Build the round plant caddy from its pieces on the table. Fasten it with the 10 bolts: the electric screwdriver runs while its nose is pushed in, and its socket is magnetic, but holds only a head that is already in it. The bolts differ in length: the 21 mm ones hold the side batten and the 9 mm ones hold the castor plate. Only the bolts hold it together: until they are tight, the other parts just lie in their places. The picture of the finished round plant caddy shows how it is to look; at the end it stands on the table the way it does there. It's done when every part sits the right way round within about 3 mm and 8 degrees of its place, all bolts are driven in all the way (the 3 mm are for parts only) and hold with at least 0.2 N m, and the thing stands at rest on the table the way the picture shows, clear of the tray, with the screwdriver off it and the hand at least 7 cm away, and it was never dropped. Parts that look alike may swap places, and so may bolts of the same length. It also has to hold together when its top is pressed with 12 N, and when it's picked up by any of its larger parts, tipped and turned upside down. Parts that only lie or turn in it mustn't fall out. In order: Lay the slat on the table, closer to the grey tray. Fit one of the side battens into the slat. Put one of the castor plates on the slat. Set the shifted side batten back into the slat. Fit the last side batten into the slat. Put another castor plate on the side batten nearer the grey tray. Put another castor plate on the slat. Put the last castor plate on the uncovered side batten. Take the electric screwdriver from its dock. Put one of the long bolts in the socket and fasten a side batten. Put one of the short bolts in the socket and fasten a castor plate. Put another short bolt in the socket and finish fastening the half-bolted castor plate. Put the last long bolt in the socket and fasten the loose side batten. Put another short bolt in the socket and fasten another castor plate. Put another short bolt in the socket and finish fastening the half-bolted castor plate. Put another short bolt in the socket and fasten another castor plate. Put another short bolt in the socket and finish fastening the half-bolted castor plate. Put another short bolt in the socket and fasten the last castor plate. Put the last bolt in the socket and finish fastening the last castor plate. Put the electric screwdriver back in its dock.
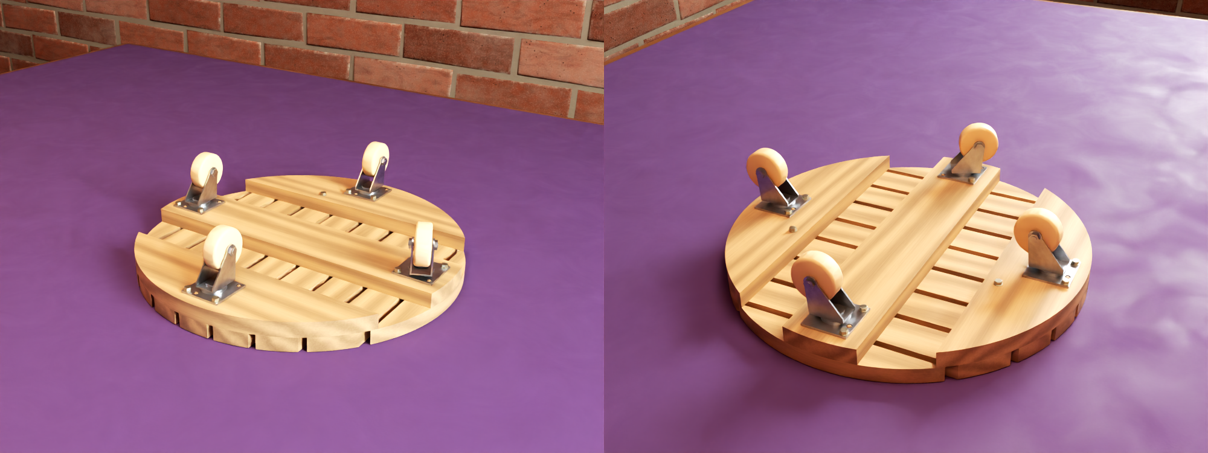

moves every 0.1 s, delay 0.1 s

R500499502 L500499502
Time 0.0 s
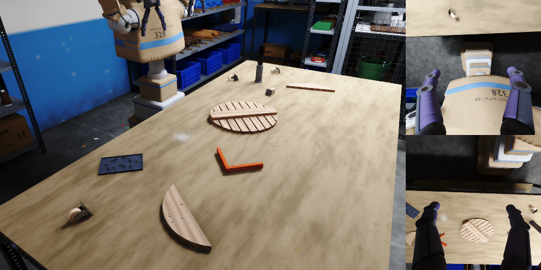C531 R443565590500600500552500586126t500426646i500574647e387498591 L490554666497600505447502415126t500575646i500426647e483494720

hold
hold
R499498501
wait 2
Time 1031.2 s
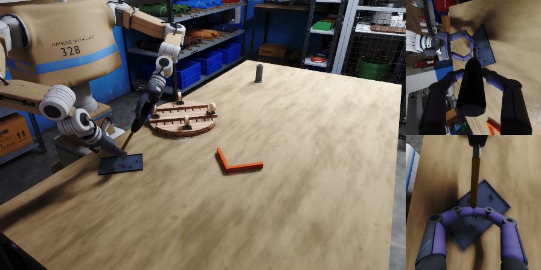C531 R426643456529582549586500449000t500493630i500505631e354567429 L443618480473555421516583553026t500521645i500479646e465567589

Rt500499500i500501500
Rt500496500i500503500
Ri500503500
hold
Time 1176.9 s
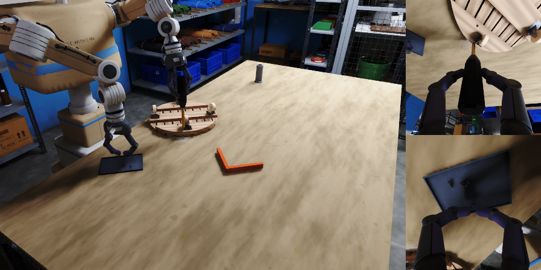C531 R428647461500600501401500511008t500487630i500512631e383543449 L479603502519595474571505570026t500520645i500478646e452527569

hold
hold
hold
hold
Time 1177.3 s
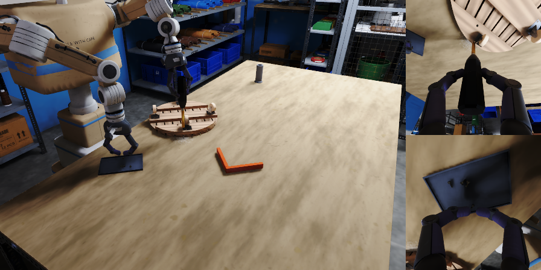C531 R428647461500600501401500512008t500487630i500512631e383543449 L479603502519595474571505570026t500520645i500478646e452527569

hold
hold
hold
hold
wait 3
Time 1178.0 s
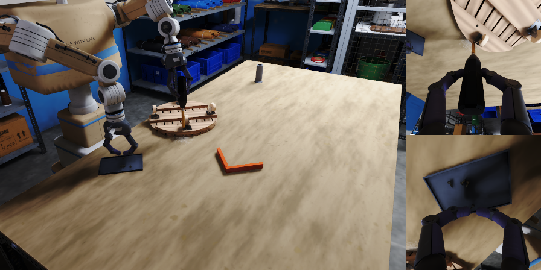C531 R428647461500600501401500512008t500487630i500512631e383543449 L479603502519595474571505570026t500520645i500478646e452527569

hold
hold
hold
hold
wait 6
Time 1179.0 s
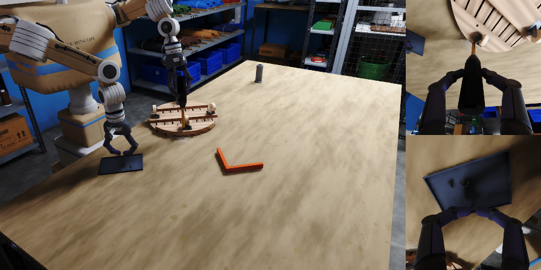C531 R428647461500600501401500512008t500487630i500512631e383543449 L479603502519595474571505570026t500520645i500478646e452527569

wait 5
L499498503
L500498504
L500499504
hold
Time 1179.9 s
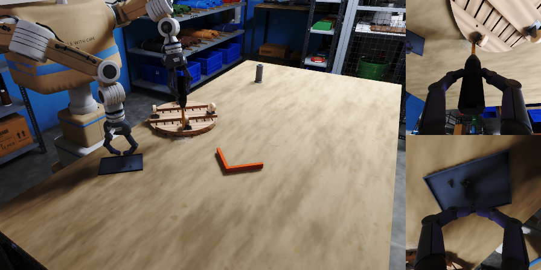C531 R428647461500600501401500512008t500487630i500512631e383543449 L480603502519595474571505570026t500520645i500478646e453527570

L499499501
L499500501
L498501502
L499500502
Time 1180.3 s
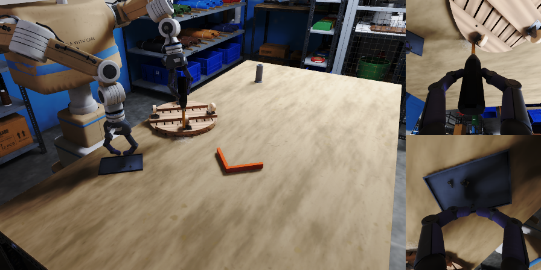C531 R428647461500600501401500512008t500487630i500512631e383543449 L480603502519595474571505570026t500520645i500478646e453528570

L499499502
L498499502
L498499502
hold
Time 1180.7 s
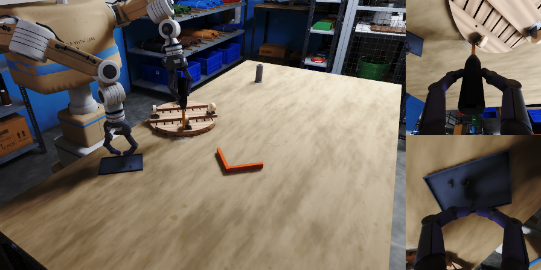C531 R428647461500600501401500512008t500487630i500512631e383543449 L480604502519595474571505570026t500520645i500478646e453528570

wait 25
L499499502
hold
L499499501
L499500501
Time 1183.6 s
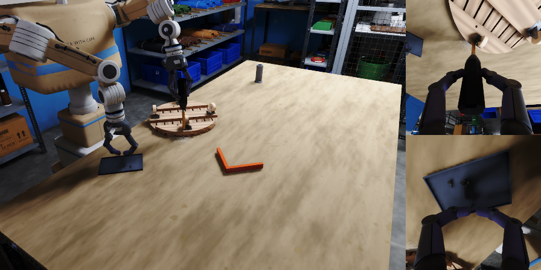C531 R428647461500600501401500512008t500487630i500512631e383543449 L480605502519595474571505570026t500520645i500478646e453528570

L498500502
hold
hold
hold
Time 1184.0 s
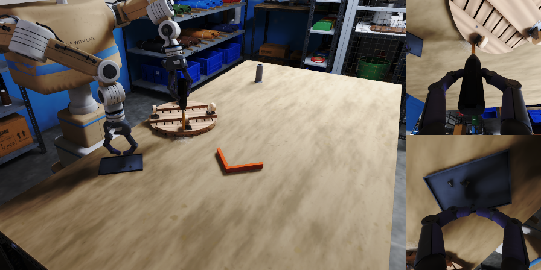C531 R428647461500600501401500512008t500487630i500512631e383543449 L480605502519595473571505570026t500520645i500478645e453528570

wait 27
L499498501
L499497501
hold
hold
L499497502
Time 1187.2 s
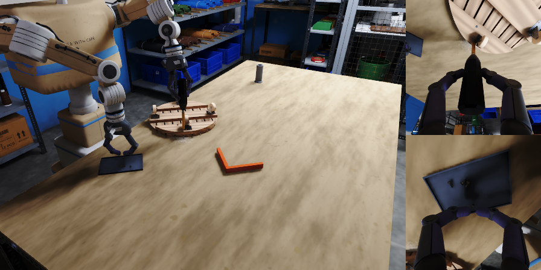C531 R428647461500600501401500512008t500487630i500512631e383543449 L480605502519595474571505570026t500520645i500478646e453528570

L499498502
L499499502
L499500502
hold
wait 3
